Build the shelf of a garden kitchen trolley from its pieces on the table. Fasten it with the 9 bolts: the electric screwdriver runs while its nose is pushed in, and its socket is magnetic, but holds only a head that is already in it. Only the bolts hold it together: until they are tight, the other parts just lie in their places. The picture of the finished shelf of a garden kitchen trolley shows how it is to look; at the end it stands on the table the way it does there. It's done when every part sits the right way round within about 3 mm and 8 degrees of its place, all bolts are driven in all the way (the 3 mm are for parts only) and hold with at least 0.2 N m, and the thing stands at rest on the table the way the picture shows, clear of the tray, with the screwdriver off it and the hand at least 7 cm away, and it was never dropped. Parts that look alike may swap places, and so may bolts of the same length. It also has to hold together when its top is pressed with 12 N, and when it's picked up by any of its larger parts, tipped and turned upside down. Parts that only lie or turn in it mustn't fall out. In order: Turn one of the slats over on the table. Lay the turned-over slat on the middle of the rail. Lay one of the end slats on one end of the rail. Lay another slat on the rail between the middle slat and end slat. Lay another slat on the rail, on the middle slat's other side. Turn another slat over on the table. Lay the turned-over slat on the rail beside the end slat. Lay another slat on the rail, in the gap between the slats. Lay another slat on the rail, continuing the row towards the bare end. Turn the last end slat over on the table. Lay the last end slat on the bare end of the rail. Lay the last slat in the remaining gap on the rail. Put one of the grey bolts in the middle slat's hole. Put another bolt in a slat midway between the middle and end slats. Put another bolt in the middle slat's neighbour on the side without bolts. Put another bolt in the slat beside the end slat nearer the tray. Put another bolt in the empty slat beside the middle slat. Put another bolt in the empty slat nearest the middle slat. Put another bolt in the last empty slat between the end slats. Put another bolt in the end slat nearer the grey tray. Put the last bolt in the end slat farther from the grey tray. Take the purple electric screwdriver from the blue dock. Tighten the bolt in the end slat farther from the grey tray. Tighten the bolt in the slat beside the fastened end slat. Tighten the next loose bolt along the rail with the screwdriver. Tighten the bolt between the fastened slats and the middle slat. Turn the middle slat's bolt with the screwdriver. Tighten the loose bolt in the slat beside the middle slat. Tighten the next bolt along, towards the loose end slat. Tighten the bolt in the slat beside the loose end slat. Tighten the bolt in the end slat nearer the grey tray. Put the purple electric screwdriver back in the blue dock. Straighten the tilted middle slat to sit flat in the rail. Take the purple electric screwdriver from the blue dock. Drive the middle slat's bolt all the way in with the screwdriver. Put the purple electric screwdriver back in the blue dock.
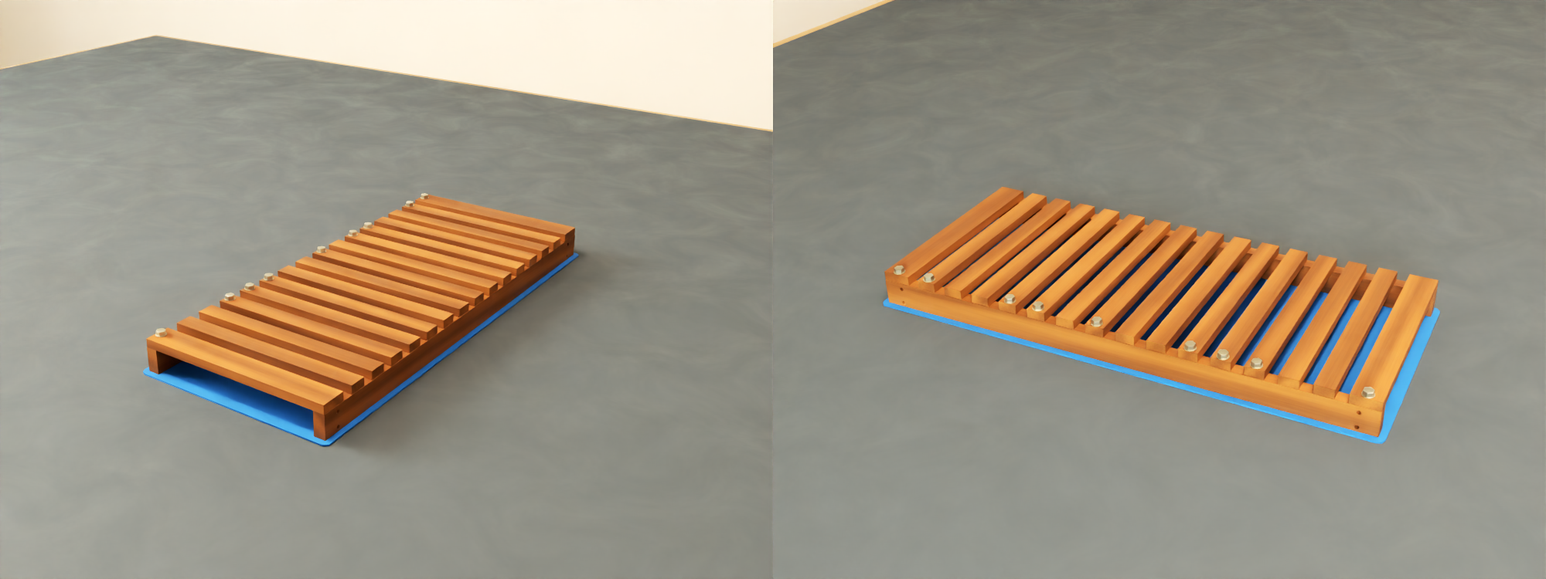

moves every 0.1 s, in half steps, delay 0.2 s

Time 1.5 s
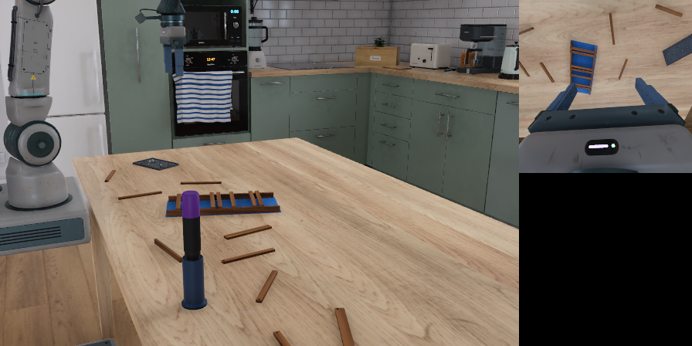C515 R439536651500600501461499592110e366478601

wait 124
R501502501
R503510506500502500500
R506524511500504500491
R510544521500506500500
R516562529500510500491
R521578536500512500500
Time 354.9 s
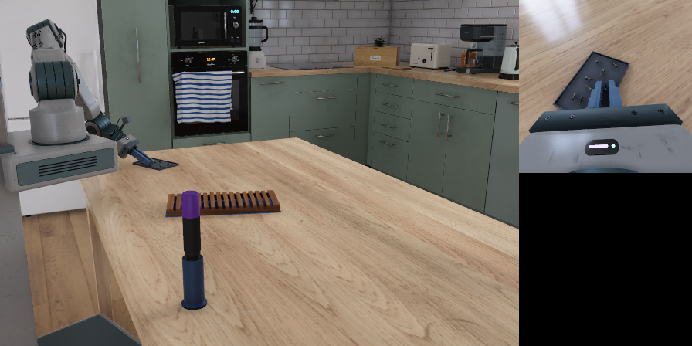C515 R400625738580558487485500401011e324513717

R501500499
hold
hold
R500502500
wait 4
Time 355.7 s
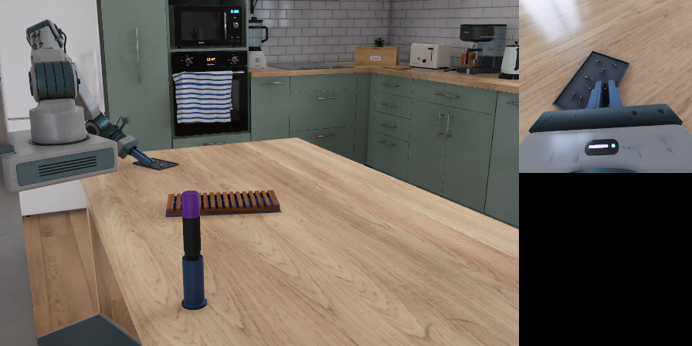C515 R399625738580558487485500401011e324513717

hold
R500502500500500500489
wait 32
R500496500
R501488499500502503500
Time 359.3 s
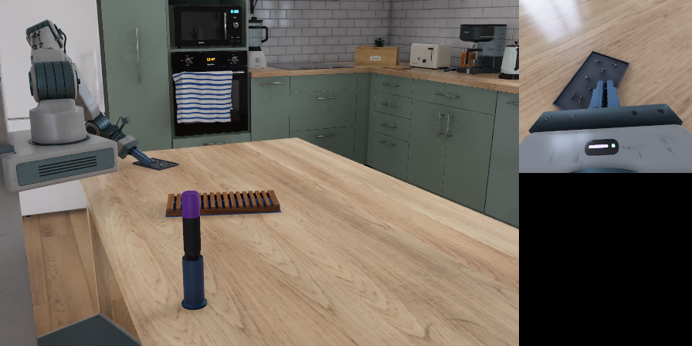C515 R399625738580558487485500401006e324513717

R506476494500506503500
R512468487500514503500
R518464475502528507500
R526466464503540508500
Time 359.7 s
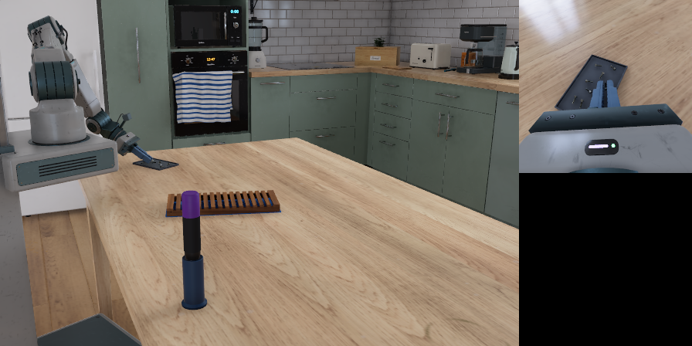C515 R400621737579560484480500402006e327508716

R534470455503552511500
R537476450505560513500
R540478447507562513500
R541480448510562512500
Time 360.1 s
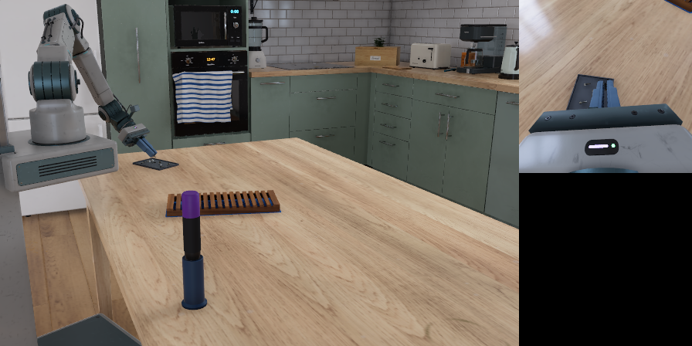C515 R406614728564566460447500415006e345499717

R540480449510562512500
R541480451512564511500
R541482454512562508500
R539482457513562507500
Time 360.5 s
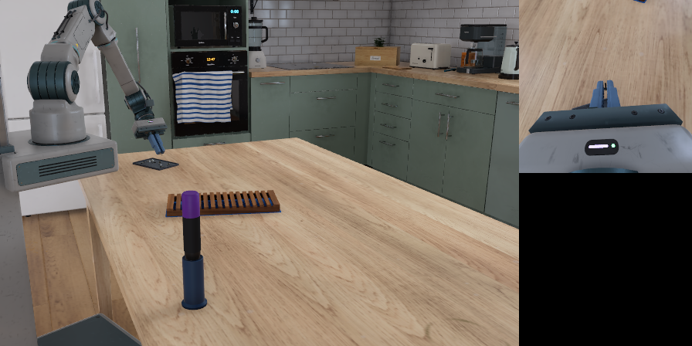C515 R415610718535574443415499448006e365492715

R537482458514562505500
R537482458516562504500
R539484459514562502500e566480469
R540484458514562500500
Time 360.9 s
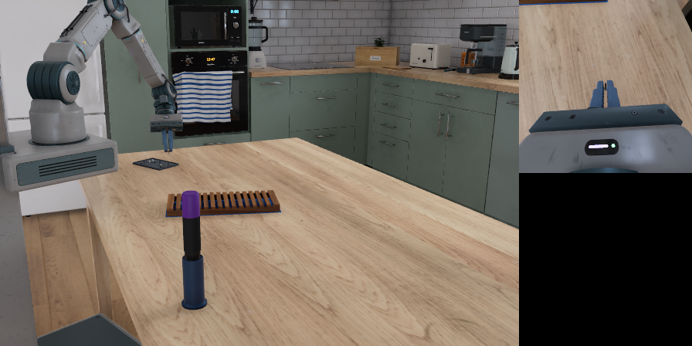C515 R423606709505581442400499490006e382488708

R540486458516562498500
R540488458514562497500
R539490459513562495500
R537490461514562494500
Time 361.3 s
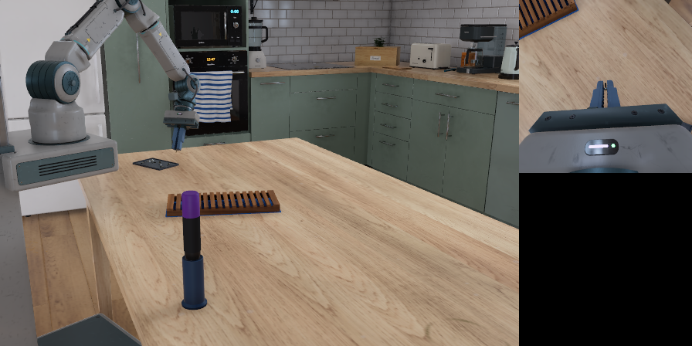C515 R432603700481587454407499536006e395484700

R534492458514562491500
R533492454512562490500
R531494455510562490500
R531496455508562488500e523486464
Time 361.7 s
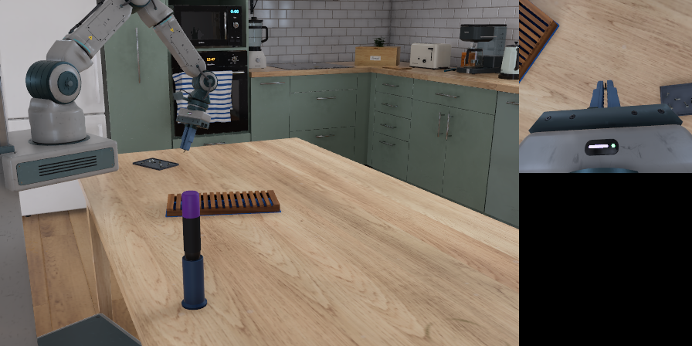C515 R439601692470592474432498573006e404479691

R530498454507560487500
R527498454507560487500
R529498453505562486500
R530500451504562484500
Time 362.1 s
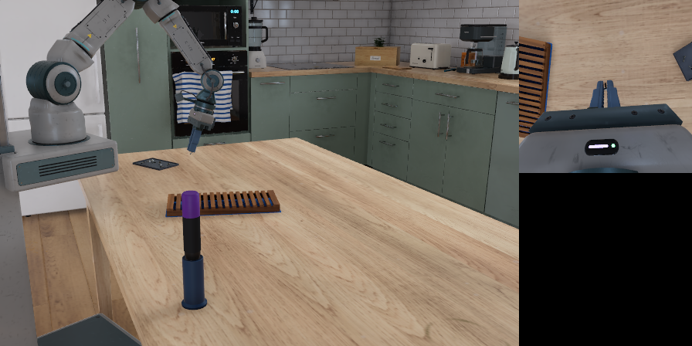C515 R446601682471595493471498596006e409476682

R530502451501562484500
R531504450498562484500
R533506451497560486500
R531506453495560485500
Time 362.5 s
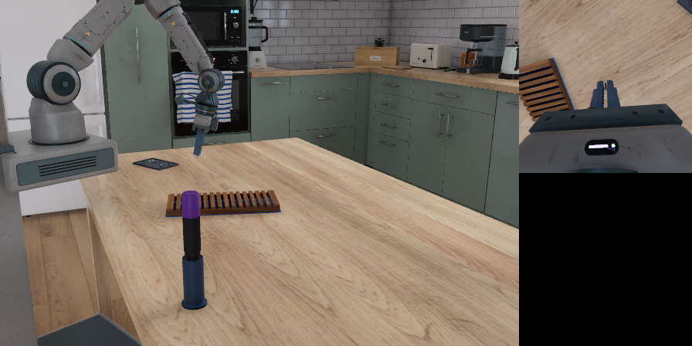C515 R453601671482598505517498599006e411473676

R530506451494562486500e504502496
R530506448494562486500
R534508450491562486500
R535508448488562489500
